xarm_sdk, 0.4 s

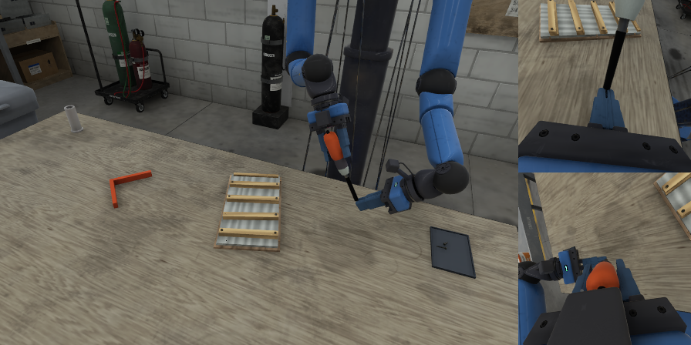R 496 55 209, 36 44 -82, 1 -88 -47, 39. L 498 144 77, 0 -77 -64, -100 0 1, 2. Base. Camera 1239 183 665, -74 -35 -58, -43 90 1
right.set_servo_cartesian([496.4, 55.1, 208.9, -150.0, -19.0, -10.0])
right.set_gripper_position(349)
left.set_servo_cartesian([498.1, 143.5, 76.5, 179.5, -50.2, -89.5])
left.set_gripper_position(14)
base.move(0.0, 0.0, 0.0)

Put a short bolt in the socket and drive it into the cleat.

right.set_servo_cartesian([496.7, 54.0, 208.5, -150.0, -18.8, -10.1])
right.set_gripper_position(10)
left.set_servo_cartesian([498.6, 142.1, 79.1, 179.7, -50.8, -89.7])
left.set_gripper_position(3)
base.move(0.0, 0.1, 0.0)
